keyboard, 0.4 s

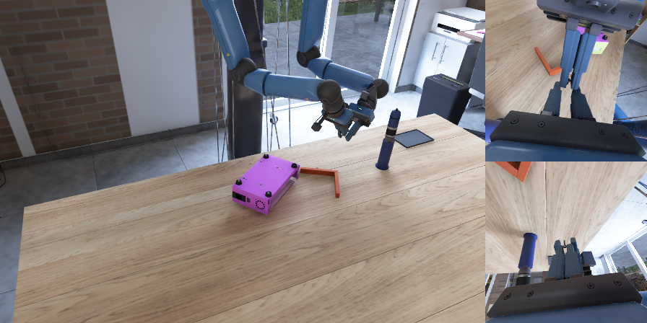R 362 657 1158, 41 83 37, -68 0 74, 6. L 374 682 1168, -60 57 -56, -69 0 73, 22. Base. Camera 1547, 0 56 83, 100 0 0

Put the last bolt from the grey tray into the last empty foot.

R> a13 r7 s9 x6 L> d14 r15 w8 k3 e6 l7 z19
